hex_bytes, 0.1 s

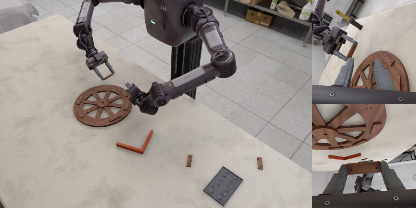R -264 854 1086, 59 53 -60, 73 -6 68, 58. L -131 834 956, -45 25 86, 54 84 4, 35. Base. Camera 1739, -1 70 71, 100 1 0

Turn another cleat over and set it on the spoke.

8727A47E381E95282890E7F086674278475064BAD8800800800
